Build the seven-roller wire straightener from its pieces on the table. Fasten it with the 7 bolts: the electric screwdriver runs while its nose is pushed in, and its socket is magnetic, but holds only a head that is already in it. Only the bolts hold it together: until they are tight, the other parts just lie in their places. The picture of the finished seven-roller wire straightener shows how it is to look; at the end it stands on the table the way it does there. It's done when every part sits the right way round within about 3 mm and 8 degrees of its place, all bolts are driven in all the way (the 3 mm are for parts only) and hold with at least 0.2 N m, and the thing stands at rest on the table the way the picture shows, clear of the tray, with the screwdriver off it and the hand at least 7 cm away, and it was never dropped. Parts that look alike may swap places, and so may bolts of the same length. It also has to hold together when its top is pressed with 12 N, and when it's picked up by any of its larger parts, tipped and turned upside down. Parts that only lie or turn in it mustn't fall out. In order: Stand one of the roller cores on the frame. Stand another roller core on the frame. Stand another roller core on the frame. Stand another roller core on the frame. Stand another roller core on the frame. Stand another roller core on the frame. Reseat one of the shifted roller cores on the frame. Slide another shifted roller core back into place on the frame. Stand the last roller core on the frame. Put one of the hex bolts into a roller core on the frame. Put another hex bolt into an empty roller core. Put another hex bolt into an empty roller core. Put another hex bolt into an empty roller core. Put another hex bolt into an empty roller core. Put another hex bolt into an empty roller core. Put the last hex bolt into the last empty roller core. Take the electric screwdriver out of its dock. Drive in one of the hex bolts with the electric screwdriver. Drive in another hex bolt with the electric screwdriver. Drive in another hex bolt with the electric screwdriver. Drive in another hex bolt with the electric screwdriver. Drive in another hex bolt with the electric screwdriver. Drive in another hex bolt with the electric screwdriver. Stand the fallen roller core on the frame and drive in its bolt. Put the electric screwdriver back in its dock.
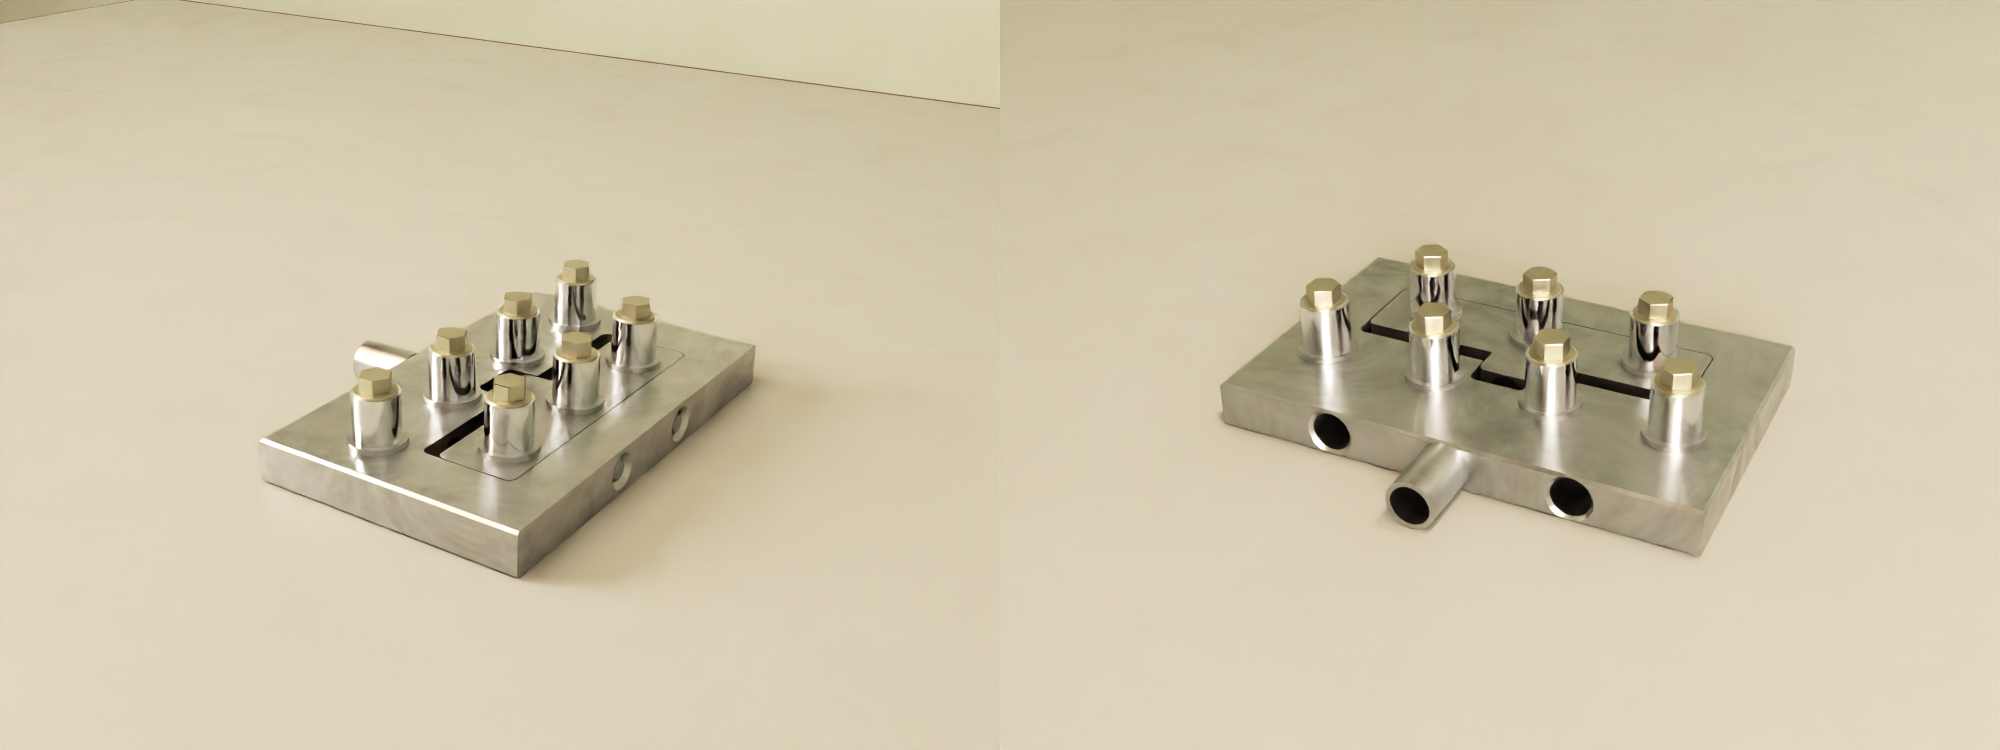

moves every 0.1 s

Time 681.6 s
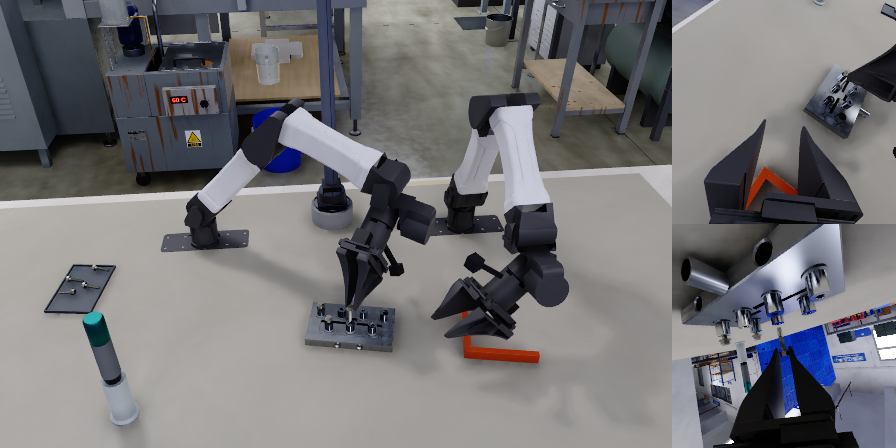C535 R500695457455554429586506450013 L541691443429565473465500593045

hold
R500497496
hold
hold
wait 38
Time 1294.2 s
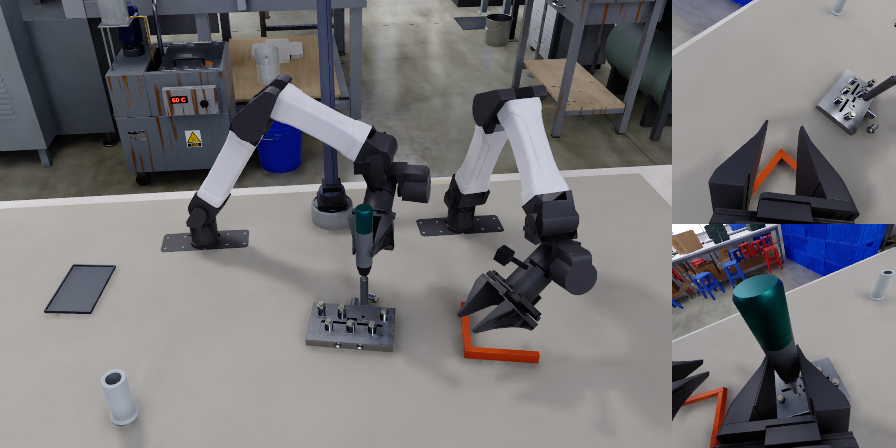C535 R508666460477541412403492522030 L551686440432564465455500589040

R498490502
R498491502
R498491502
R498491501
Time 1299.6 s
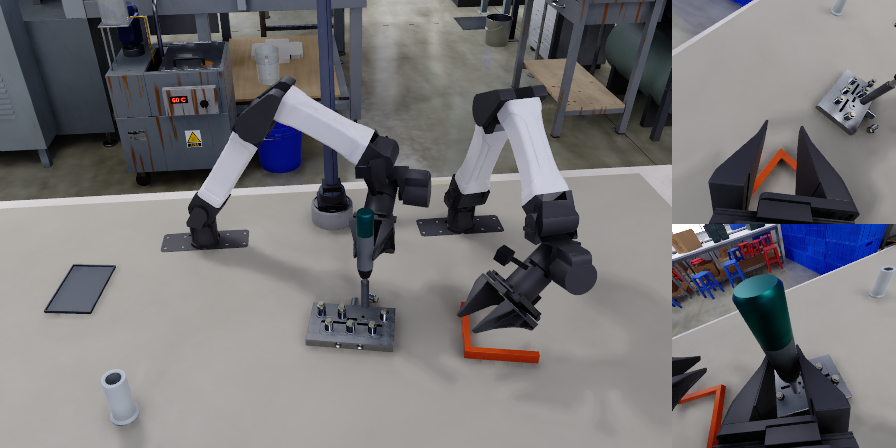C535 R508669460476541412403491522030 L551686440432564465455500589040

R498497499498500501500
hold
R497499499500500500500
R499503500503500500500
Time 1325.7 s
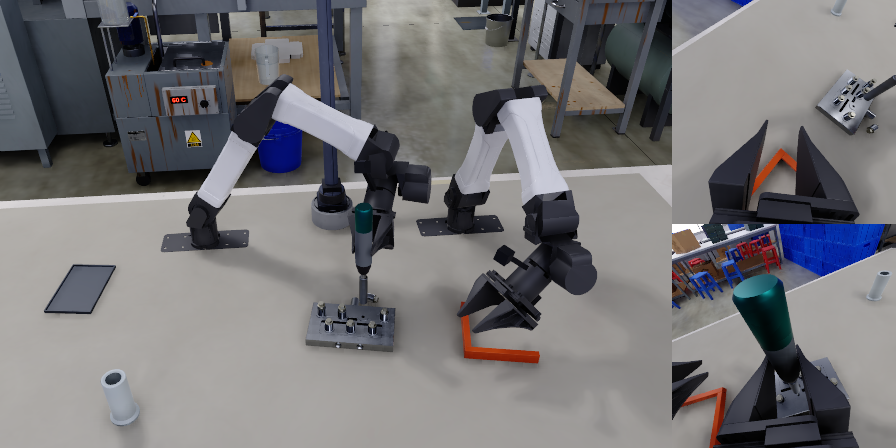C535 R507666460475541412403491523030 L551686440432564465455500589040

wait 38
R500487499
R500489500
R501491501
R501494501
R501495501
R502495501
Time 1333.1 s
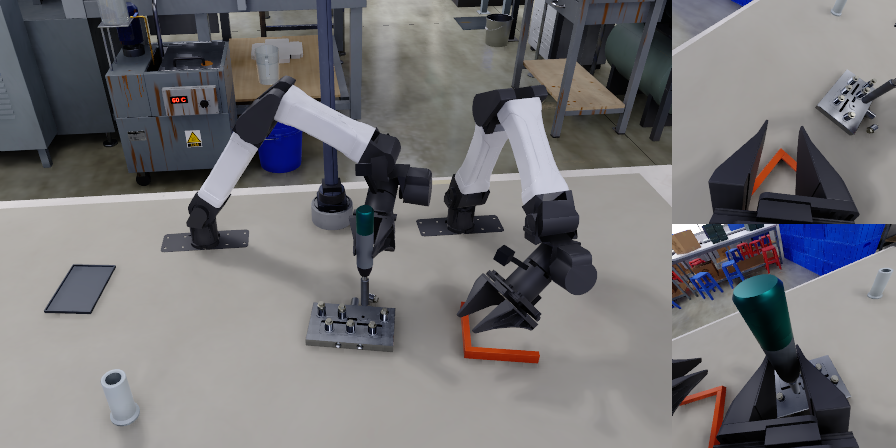C535 R508668461476541412403491523030 L551686440432564465455500589040

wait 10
R499489498
hold
R498489497
hold
R499490497
R500490498
R501491498
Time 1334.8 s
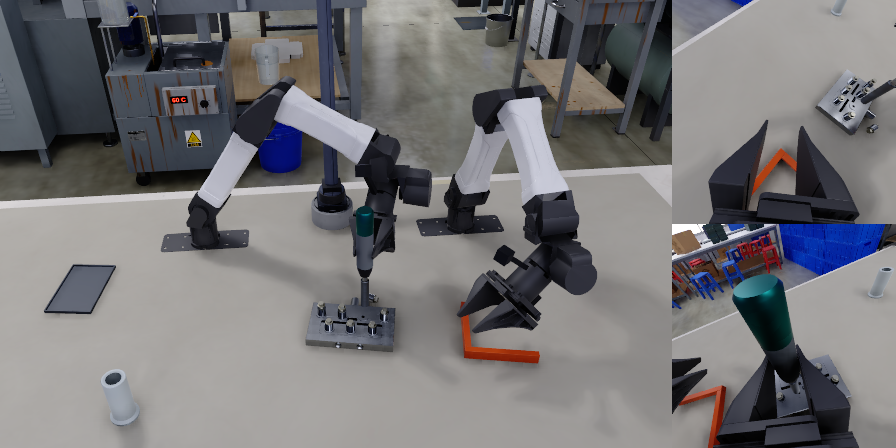C535 R508668460476541412403491523030 L551686440432564465455500589040

R501493498
R500495499496500501500
R500498499497500502500
R500497499498500502500
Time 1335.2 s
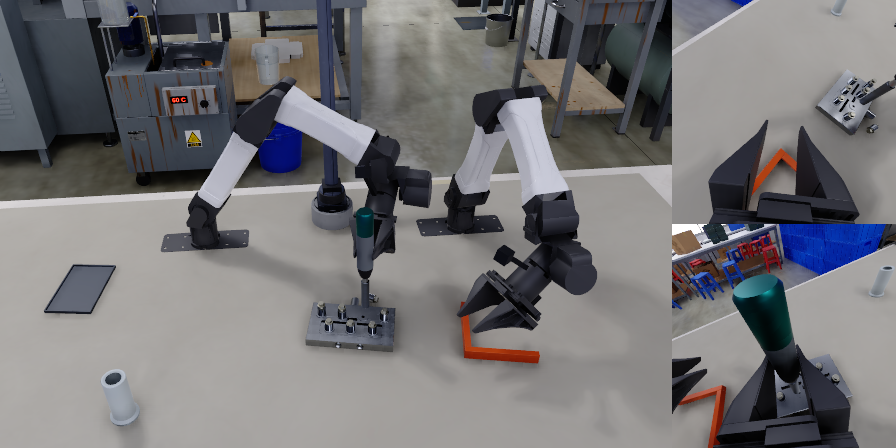C535 R508669461476541412403492523030 L551686440432564465455500589040

R500497499
R500496498498500501500
R499495498
hold
R498496498499500501500
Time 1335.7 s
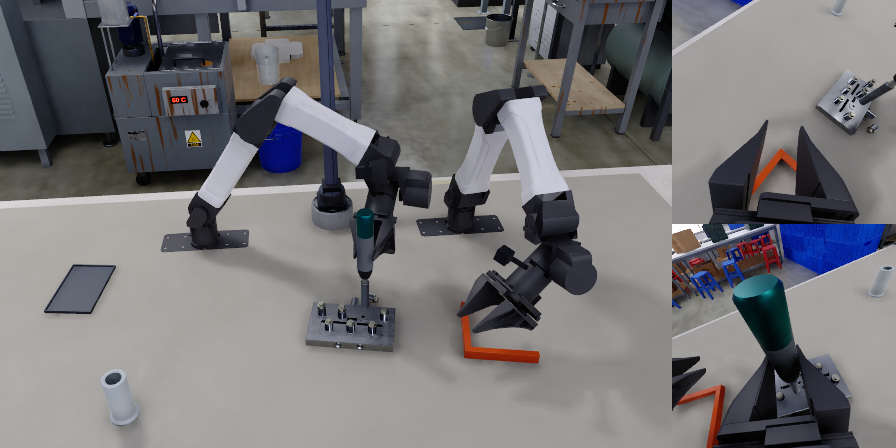C535 R508669460475541412403491523030 L551686440432564465455500589040

R499502500502500501500
R499509501505500500500
R500513503507499500500
R500515503508499501500
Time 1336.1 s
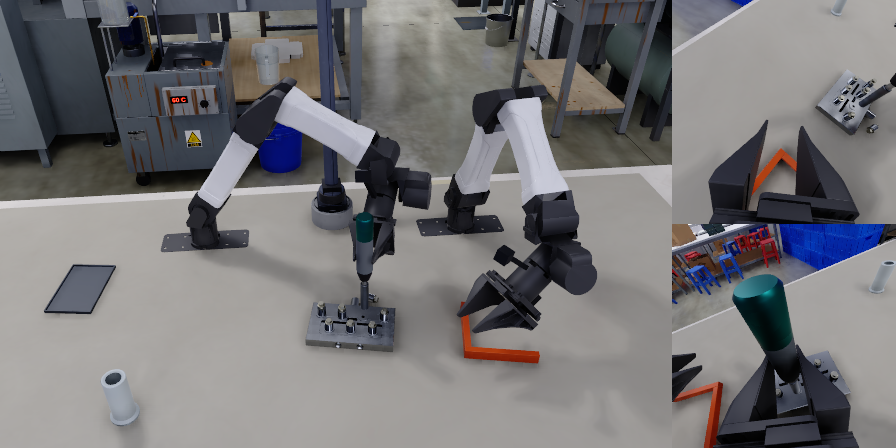C535 R508672461475545414403490523030 L551686440432564465455500589040

R501511502
hold
R501502499
hold
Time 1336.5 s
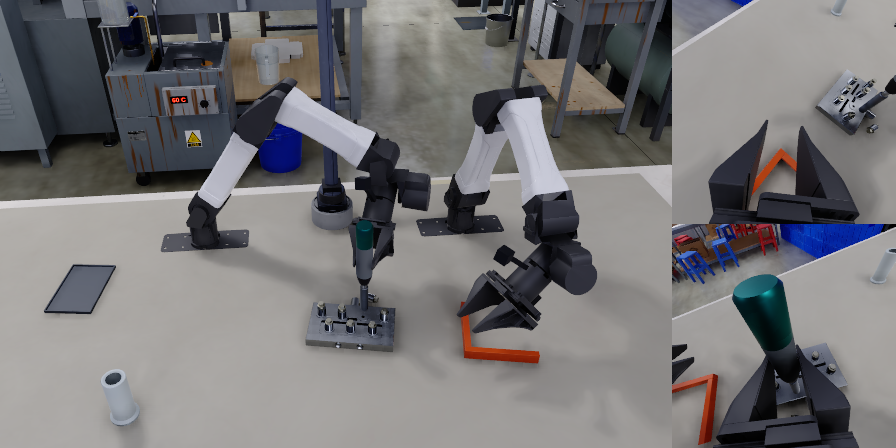C535 R508675461476550417403489521030 L551686440432564465455500589040

hold
R501497498497500501500
hold
hold
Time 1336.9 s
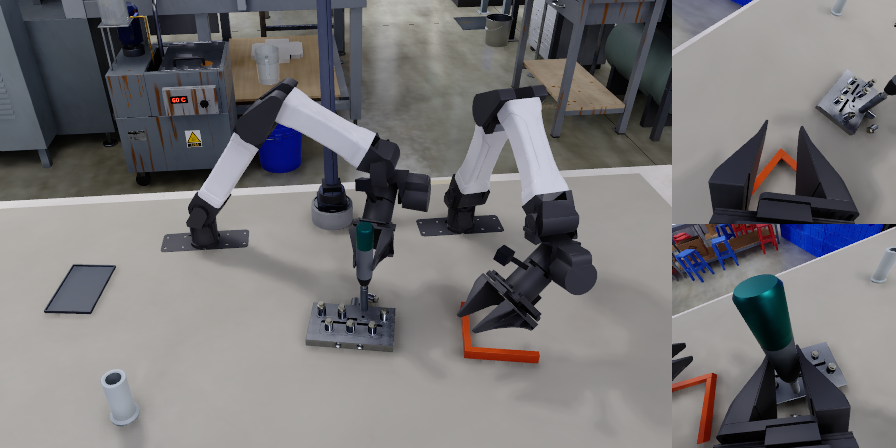C535 R508676461476551417403488521030 L551686440432564465455500589040

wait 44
R500494498496500501500
R500491497495500501500
R500488497494500501500
R500484496492500501500
R499479496490500501500
R499474496488501501500
R498470495486501501500
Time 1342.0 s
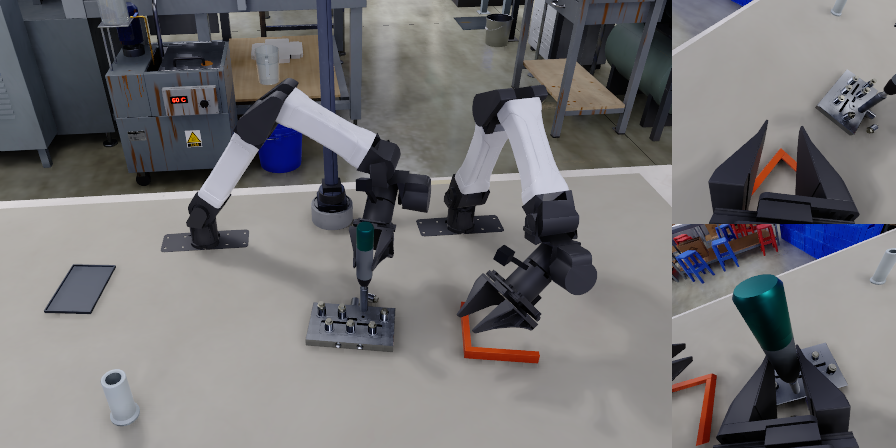C535 R508675461476549417403488521030 L551686440432564465455500589040

R497467495485501500500
R496467496485501501500
R496468496486501500500
R497471497
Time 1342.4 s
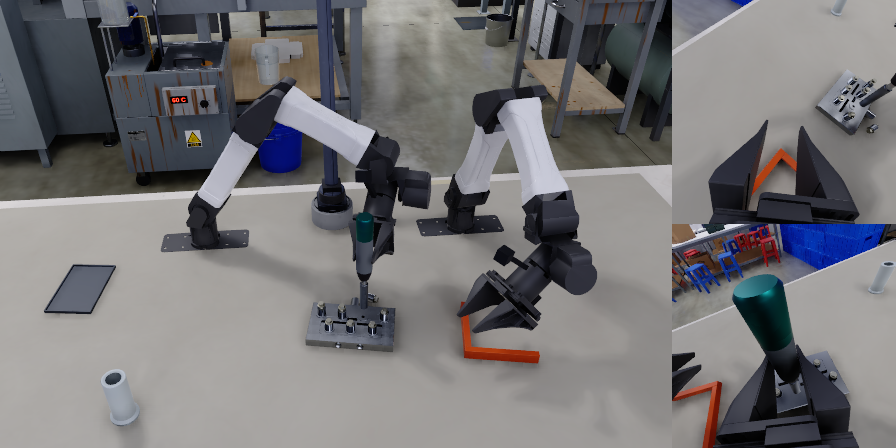C535 R508670460476543413403490522030 L551686440432564465455500589040

R498473497
R499475497491501500500
R499476497
R499478497
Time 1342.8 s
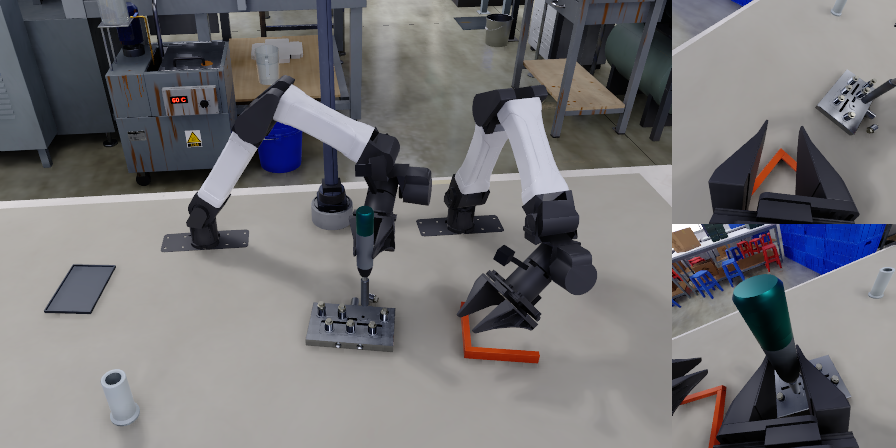C535 R508668460476541412403491523030 L551686440432564465455500589040

hold
hold
hold
hold
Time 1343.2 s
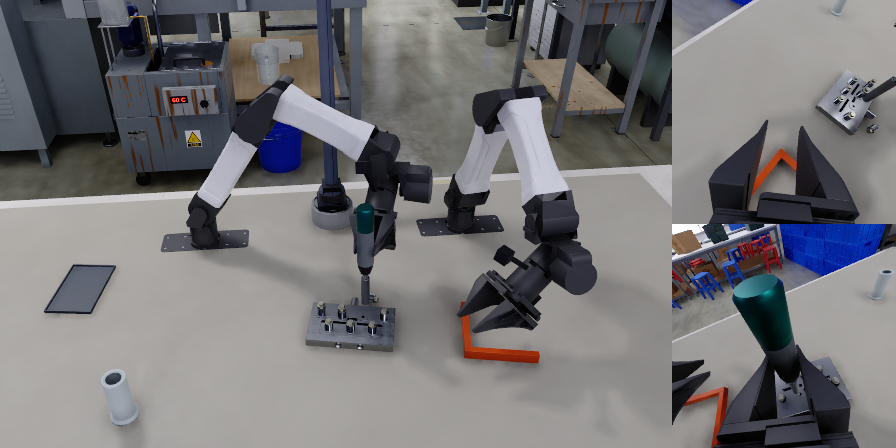C535 R508666460476541412403492523030 L551686440432564465455500589040

hold
R498485498
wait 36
R498486499
R498487500
R498489501
R498492502
R498493502
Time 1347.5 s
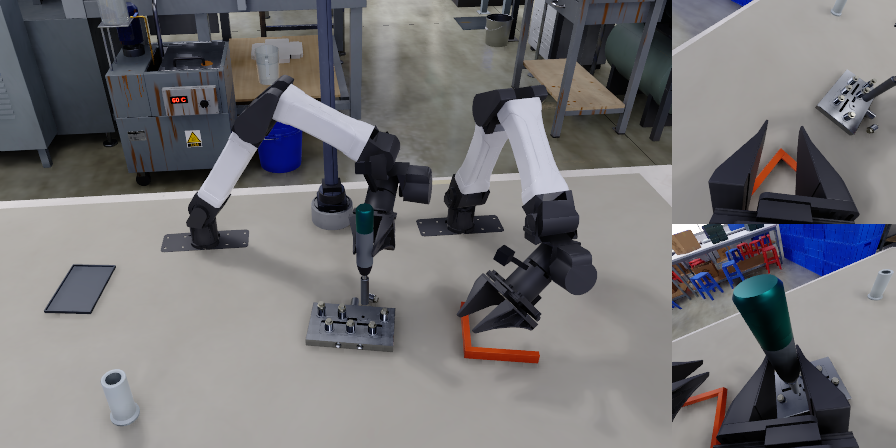C535 R508667460476541412403491523030 L551686440432564465455500589040

R499494501
hold
hold
R499491499
hold
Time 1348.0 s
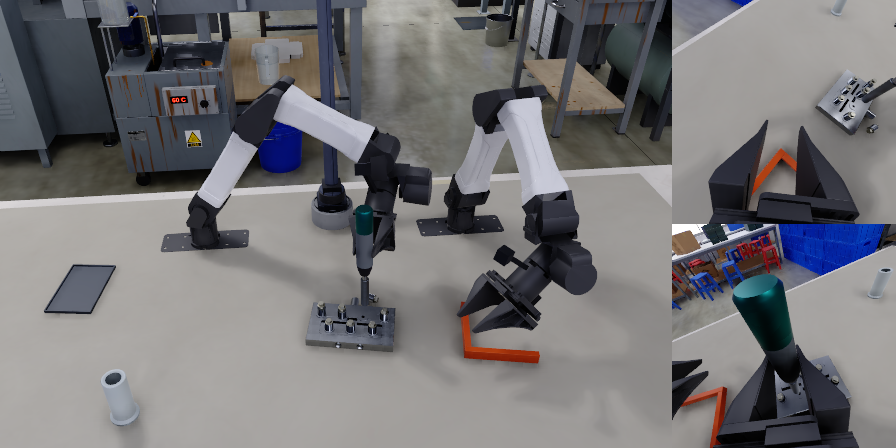C535 R508667461476541412403492523030 L551686440432564465455500589040

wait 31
R499490499
R499491499
R499492500
R499494500
R499494500
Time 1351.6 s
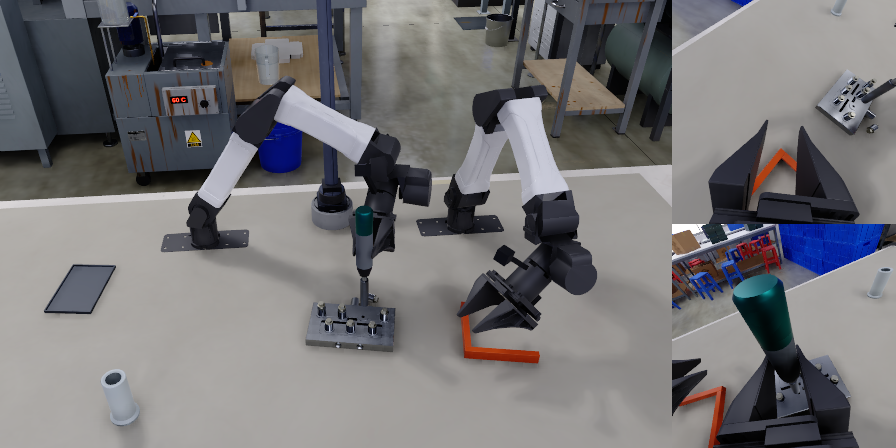C535 R508668461476541412403491523030 L551686440432564465455500589040

R500495499
R500496499495501501500
R500498499496501501500
R500498499497500500500
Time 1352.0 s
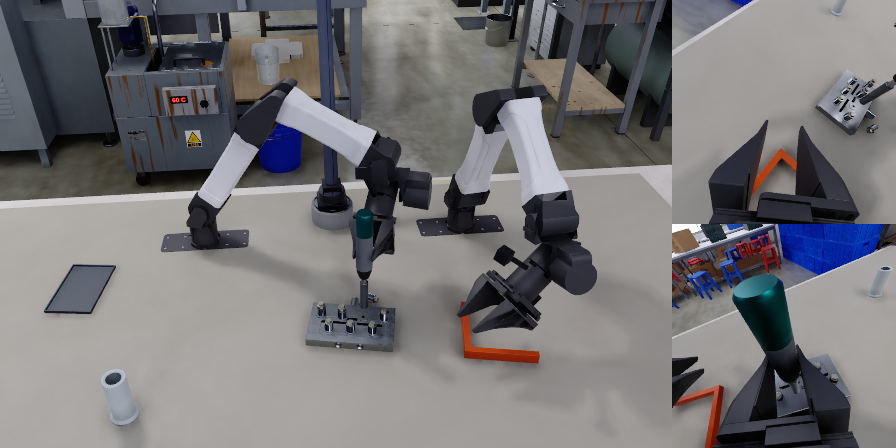C535 R508670461475541412403490523030 L551686440432564465455500589040

R499496499498500500500
hold
R499492498
R499491498
R499490498
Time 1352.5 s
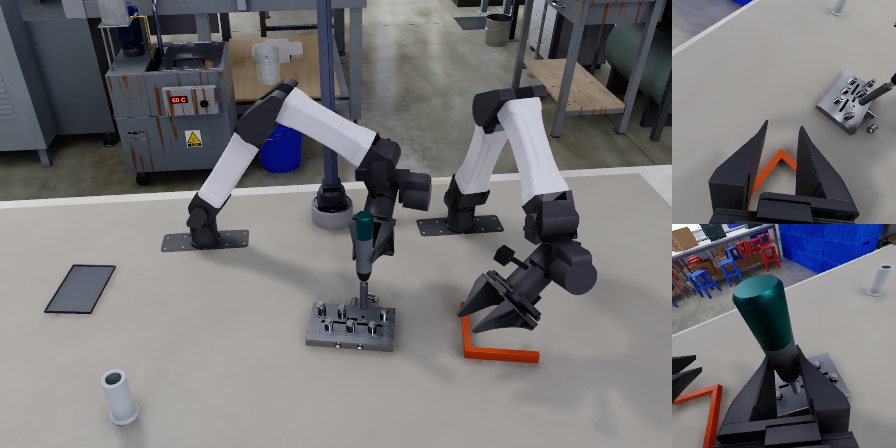C535 R508670461475541413403490523030 L551686440432564465455500589040

R499491498
R498493499498500500500
R498499500501500500500
R499507501504500500500
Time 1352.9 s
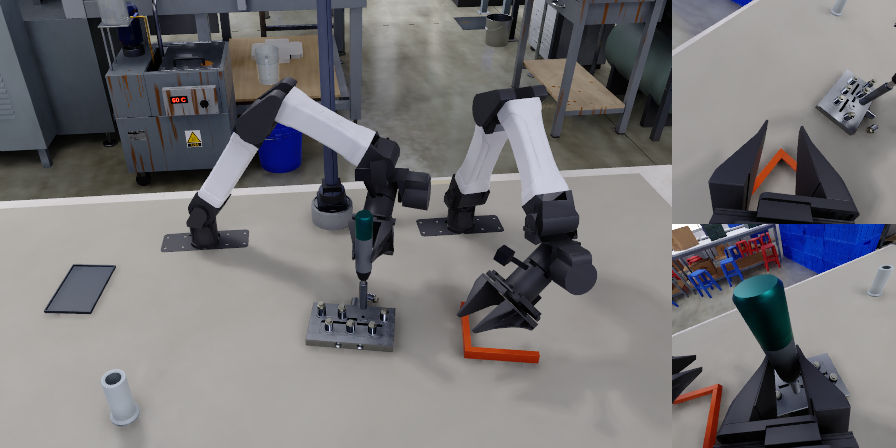C535 R507670461475542413403490523030 L551686440432564465455500589040

R500511502507500500500
R500513502507499500500
R500511502506499501500
hold
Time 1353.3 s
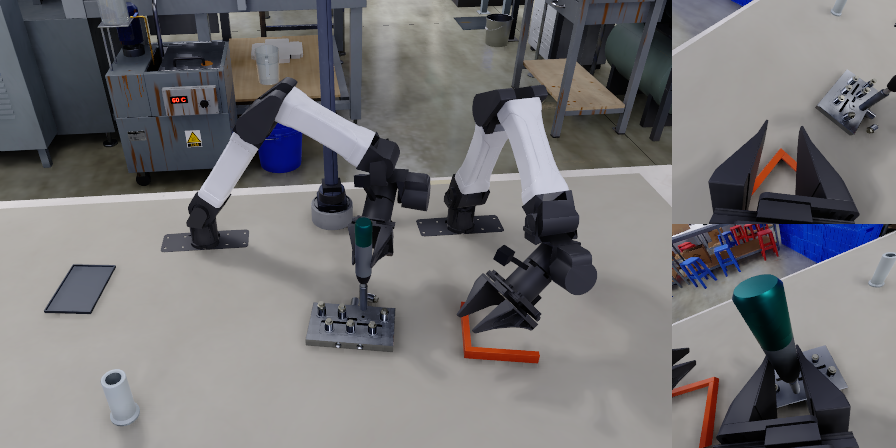C535 R507675462475549416403489522030 L551686440432564465455500589040

hold
R501498499
R501496498497500501500
hold
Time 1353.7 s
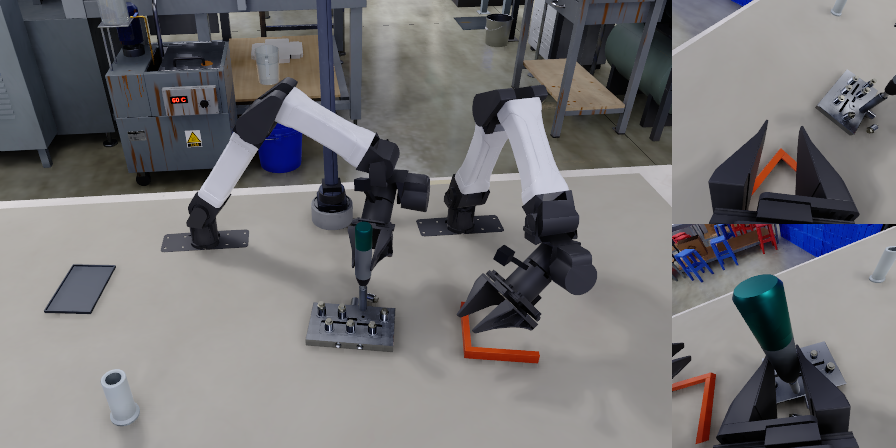C535 R507676462475551418403488522030 L551686440432564465455500589040

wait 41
R500493498496500501500
R500491497495500501500
R499487497493500501500
R499482496491500501500
R499478495489501501500
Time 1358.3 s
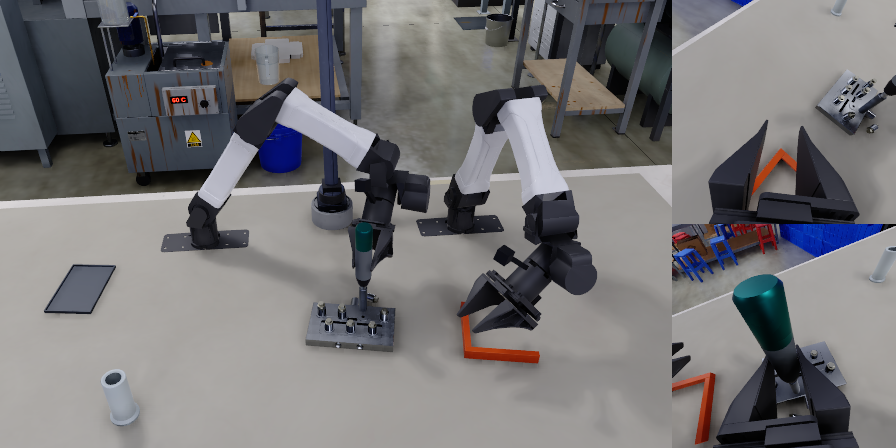C535 R508676462476550417403488521030 L551686440432564465455500589040

R498473495487501501500
R498470495486501500500
R497468495485501501500
R497468496485501500500
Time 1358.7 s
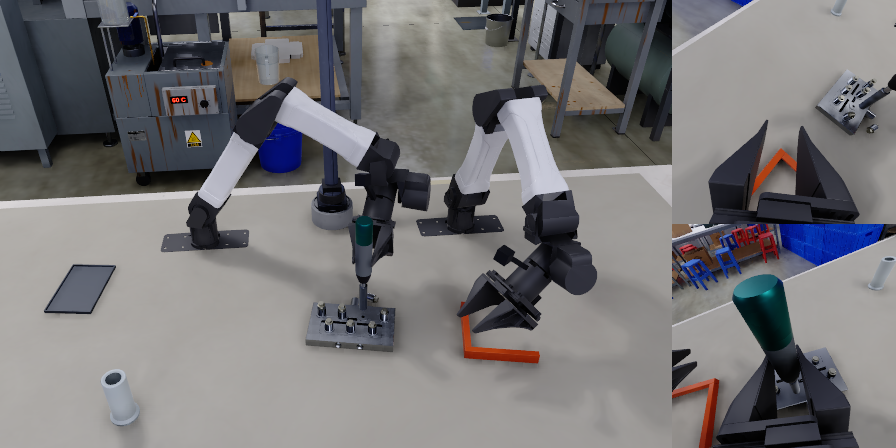C535 R508672461475545414403489522030 L551686440432564465455500589040

R497469496
R497471497488501500500
R498472497
R499474497
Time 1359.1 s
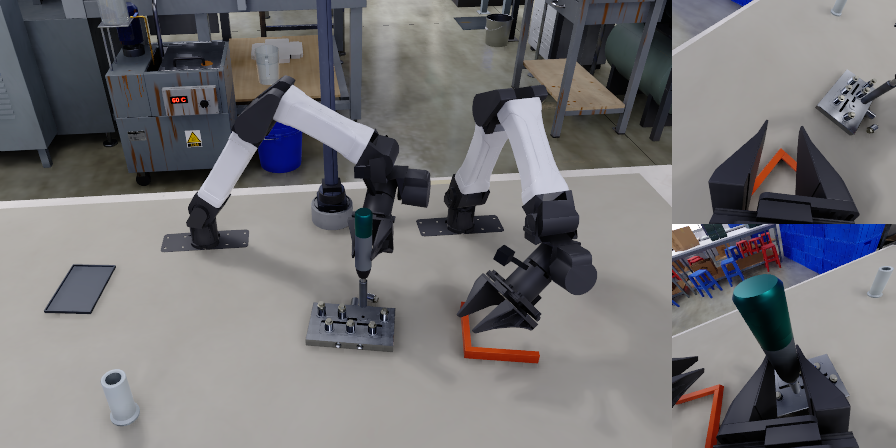C535 R508668460476541412403491523030 L551686440432564465455500589040

R499476497
R498479497
hold
hold
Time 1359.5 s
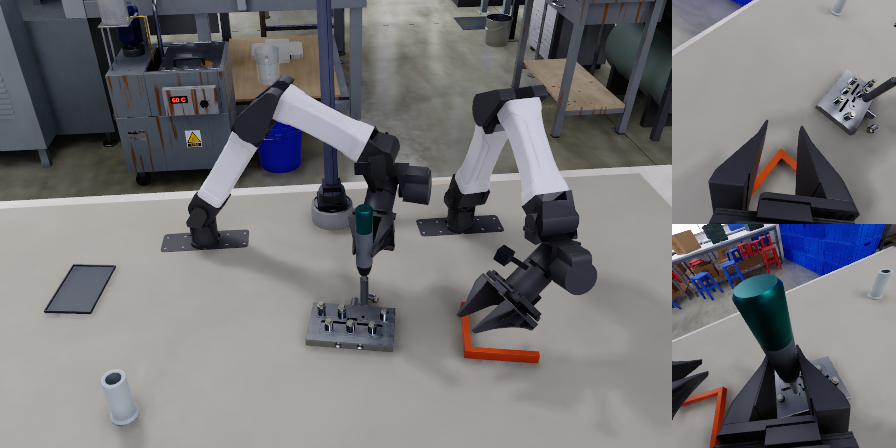C535 R508667460475541412403492523030 L551686440432564465455500589040

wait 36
R498485499
R499487500
R499489501
R499491502
R499492501
R499492501
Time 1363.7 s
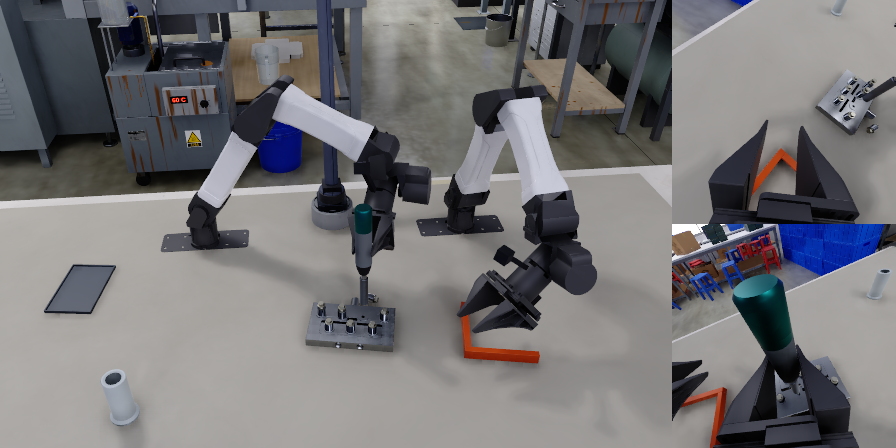C535 R508667461476541412403492523030 L551686440432564465455500589040

hold
hold
R499490499
hold
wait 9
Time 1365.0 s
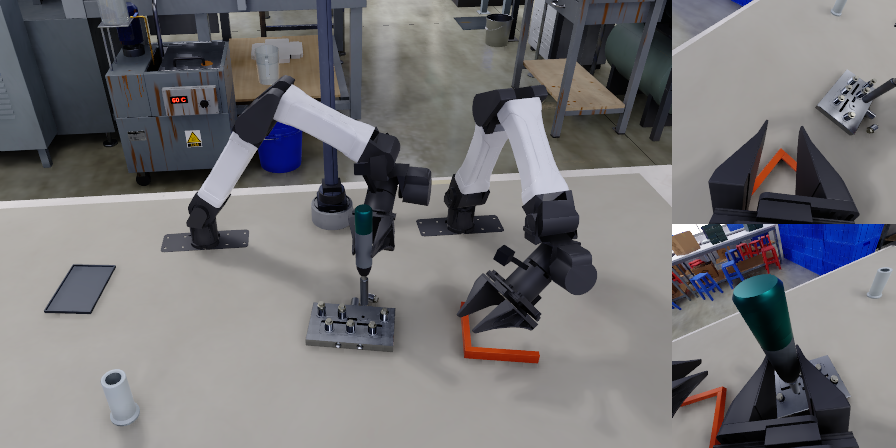C535 R508667461475541412403492523030 L551686440432564465455500589040

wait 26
R499489498
R499490497
R499491497
R499492497
R500494497
R500496498495500502500
R500497498497500502500
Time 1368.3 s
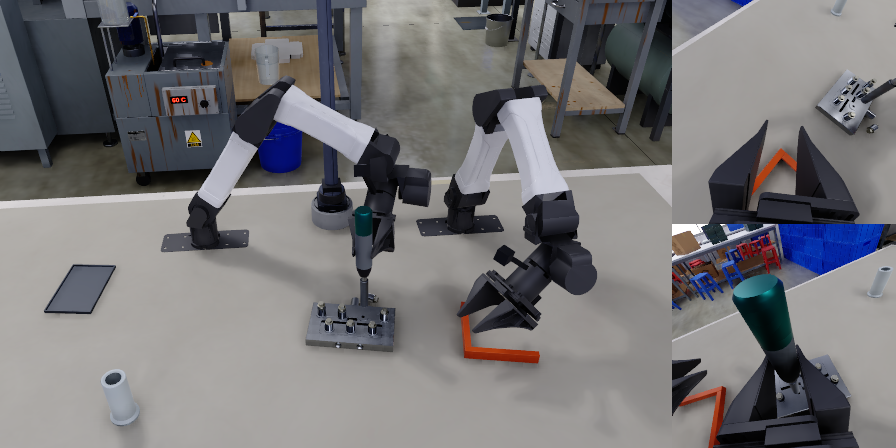C535 R508668460475541412403492524030 L551686440432564465455500589040

R500498499498500501500
R499497498
R499499499499500501500
R499504500502500501500
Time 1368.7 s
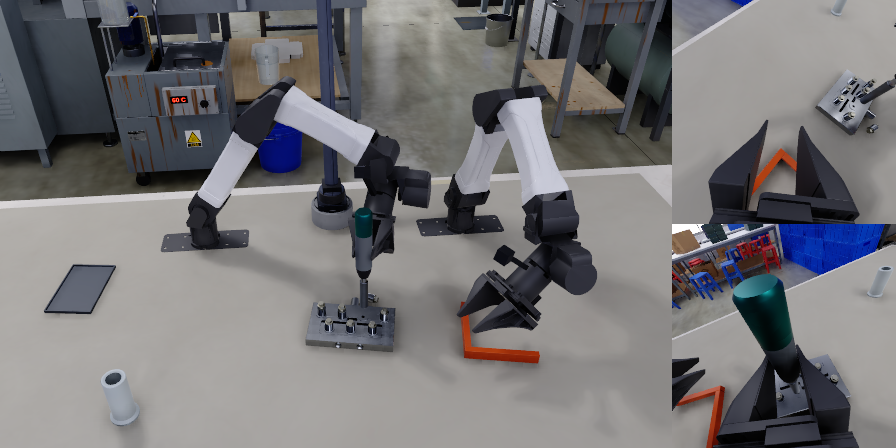C535 R508669460475541412403491524030 L551686440432564465455500589040

R500509501505500501500
R500515502508500501500
R500517503508499501500
R500513502506499501500
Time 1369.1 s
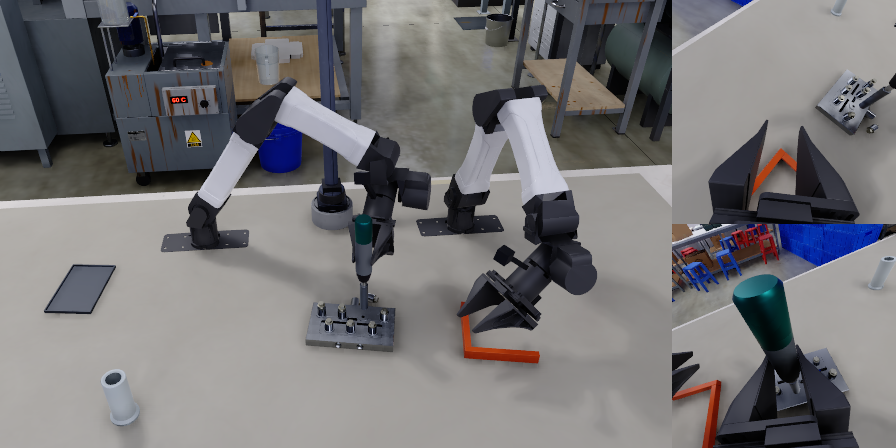C535 R507673461475547415403490523030 L551686440432564465455500589040

hold
R501501499
R502498498498500501500
hold
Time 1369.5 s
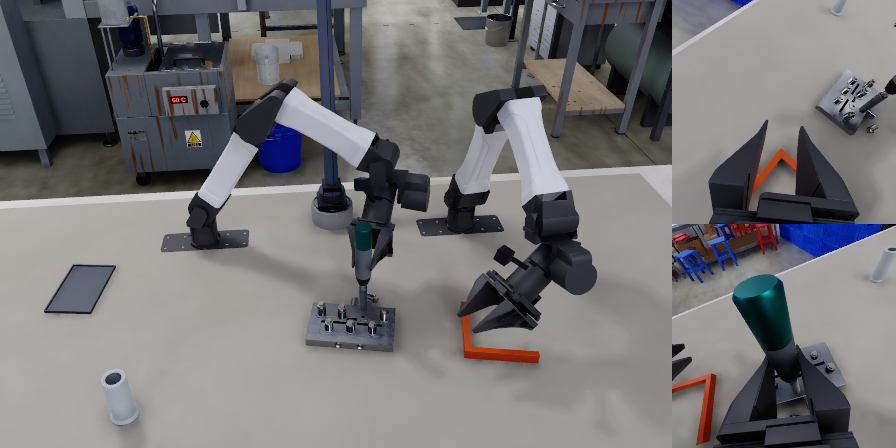C535 R507676462475551417403488522030 L551686440432564465455500589040

R501496497
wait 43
R500493498496500501500
R500490498495500501500
R500486498493500501500
R499481497491500501500
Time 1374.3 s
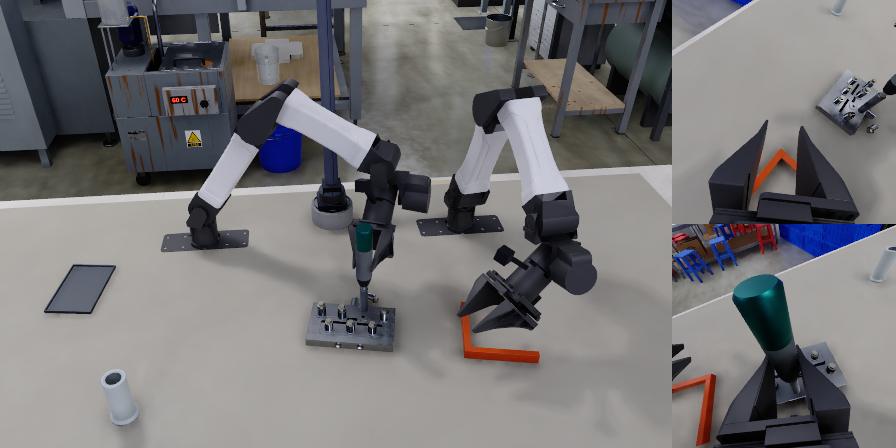C535 R508676461475551417403488522030 L551686440432564465455500589040

R498477496489500501500
R498472495487501501500
R497469495486501501500
R498468496485501501500
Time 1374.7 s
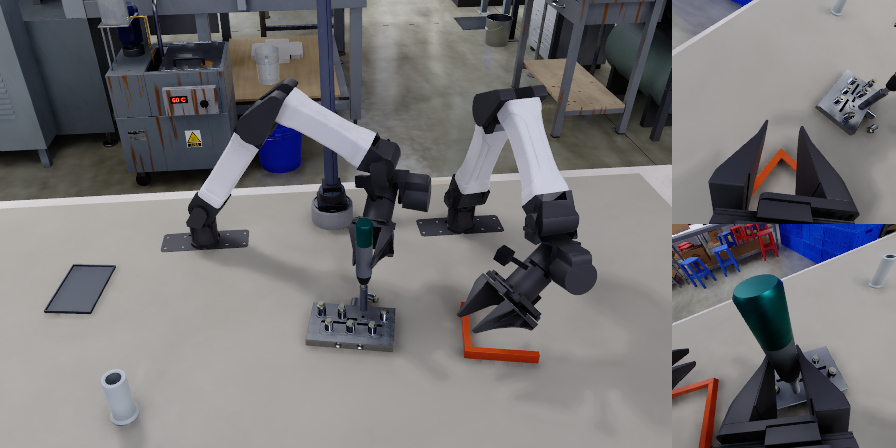C535 R508674461475547415403489522030 L551686440432564465455500589040

R497468497486501501500
R497469497487501501500
R497470497
R498472497490501500500
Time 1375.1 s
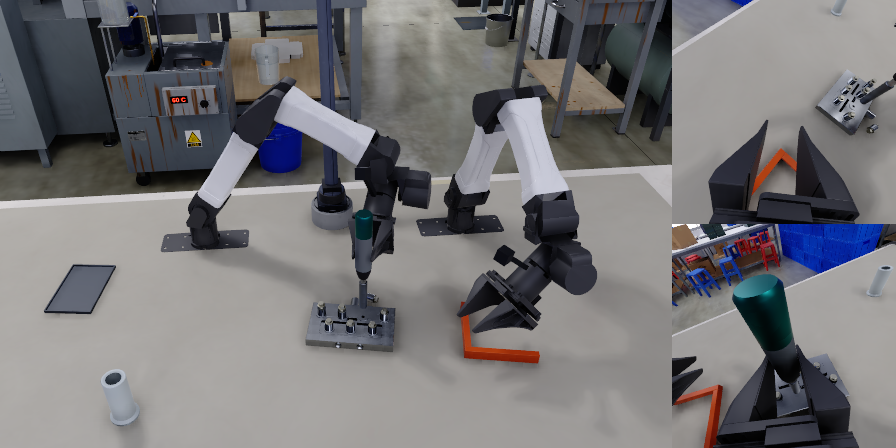C535 R508669460475542413403490523030 L551686440432564465455500589040

R498474497
R499477497
R498479498
hold
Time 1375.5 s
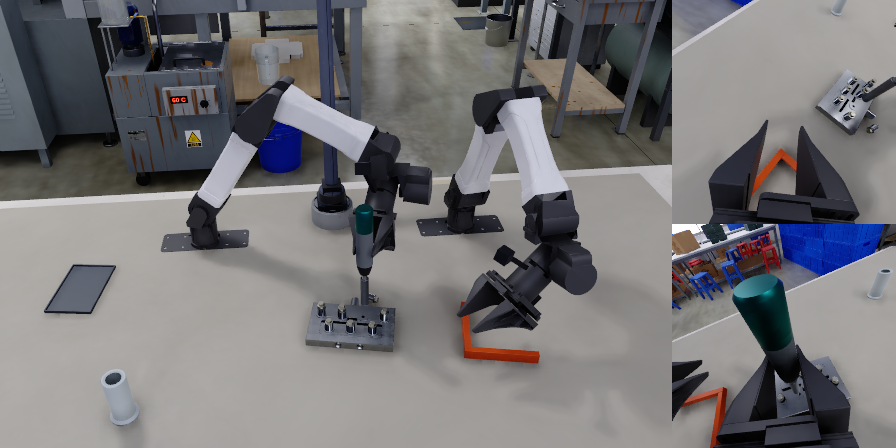C535 R508666460475541412403492524030 L551686440432564465455500589040

R498483498
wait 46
R498486499
R498487500
R498489501
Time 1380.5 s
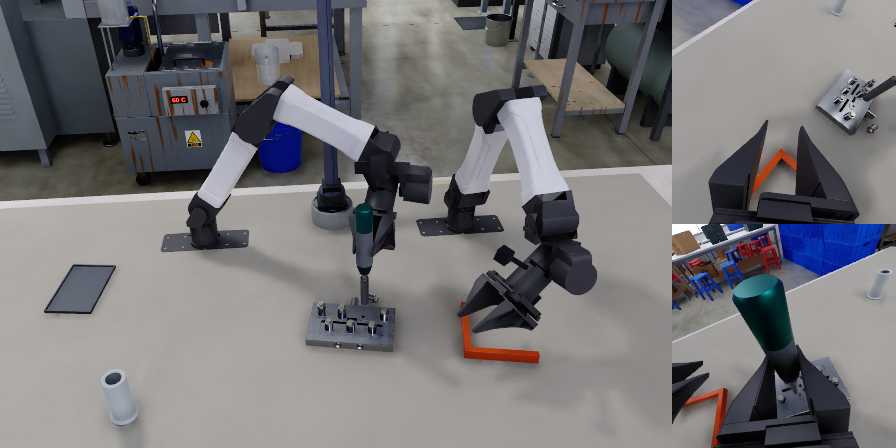C535 R508666460475541412403492523030 L551686440432564465455500589040

R499491502
R499492502
R499492501
hold
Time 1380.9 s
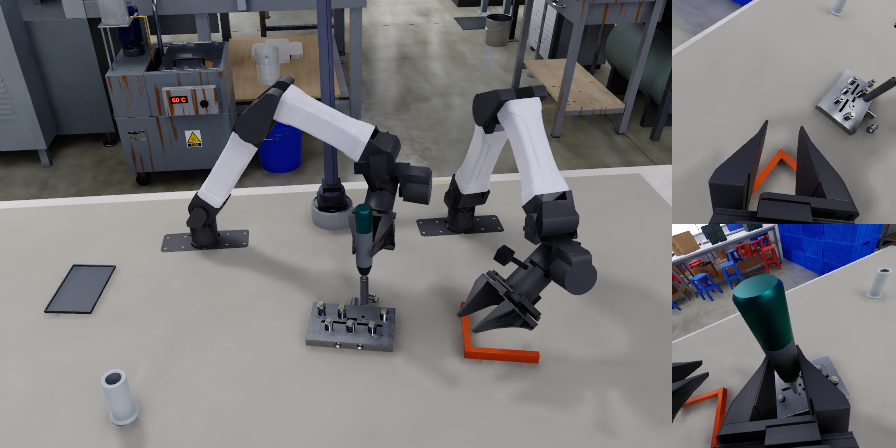C535 R508667461475541412403492523030 L551686440432564465455500589040

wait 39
R499490499
R499491499
R499493499
R499494499
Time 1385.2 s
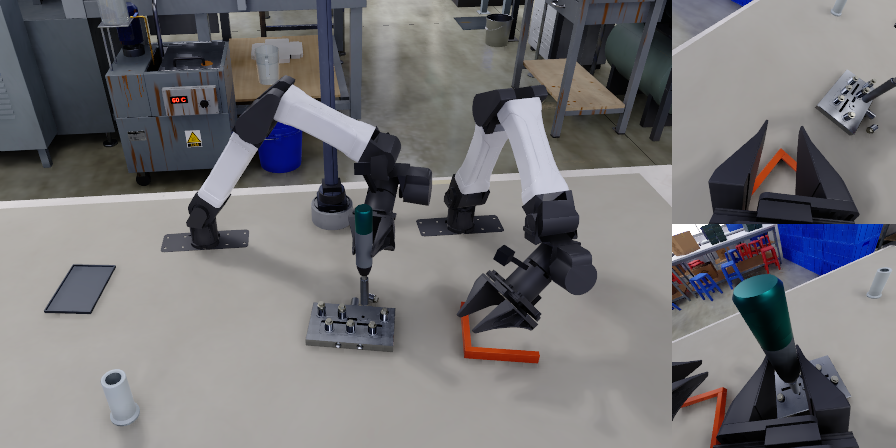C535 R508667461475541412403492524030 L551686440432564465455500589040

R500494499
R501494499
R501496499495501501500
R501498500496500501500
